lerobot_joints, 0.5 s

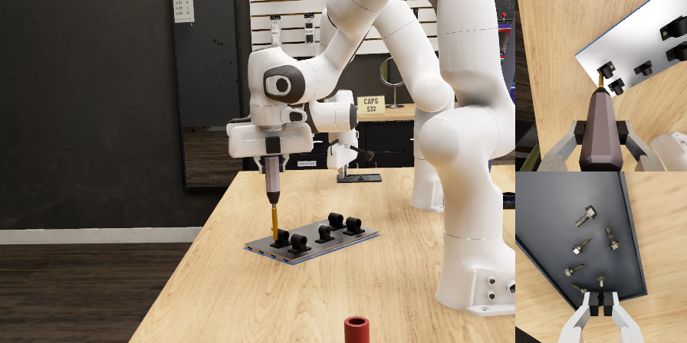R joints -10 28 -31 144 53 18 -71, 328 -691 21, 0 0 -100, 33 94 0, 5. L joints 44 5 -9 132 2 44 -42, 484 58 211, -1 0 -100, -97 -24 1, 33. Camera 285 1829 600, 13 -97 -22, -99 -12 -5
{"right_j1.pos": -10.2, "right_j2.pos": 28.4, "right_j3.pos": -31.1, "right_j4.pos": 144.4, "right_j5.pos": 53.5, "right_j6.pos": 17.5, "right_j7.pos": -70.9, "right_grip.pos": 7, "left_j1.pos": 44.0, "left_j2.pos": 5.1, "left_j3.pos": -8.7, "left_j4.pos": 131.5, "left_j5.pos": 1.8, "left_j6.pos": 43.8, "left_j7.pos": -42.0, "left_grip.pos": 41}

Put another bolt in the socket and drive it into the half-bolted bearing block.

{"right_j1.pos": -11.4, "right_j2.pos": 27.4, "right_j3.pos": -30.2, "right_j4.pos": 146.4, "right_j5.pos": 54.8, "right_j6.pos": 16.2, "right_j7.pos": -73.0, "right_grip.pos": 10, "left_j1.pos": 44.0, "left_j2.pos": 5.3, "left_j3.pos": -8.6, "left_j4.pos": 131.6, "left_j5.pos": 1.8, "left_j6.pos": 43.5, "left_j7.pos": -42.1, "left_grip.pos": 28}
